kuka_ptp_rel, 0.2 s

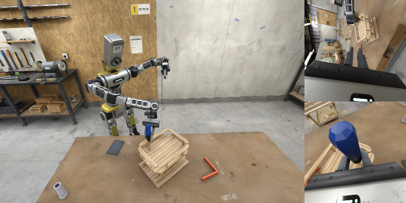R joints 90 1 -111 45 -126 91 -70, 648 -180 265, 39 -70 -60, -87 -48 0, 32. L joints 64 98 -45 120 -45 47 56, 410 276 485, 58 -69 -42, -27 32 -91, 13. Torso joints 475. Base. Camera 1167 -647 944, -61 61 -51, 72 69 -4

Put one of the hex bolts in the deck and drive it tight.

R: PTP_REL {A1 0.02, A2 0.02, A3 0.00, A4 0.05, A5 0.00, A6 0.02, A7 0.02}
R: GRIP(21.9)
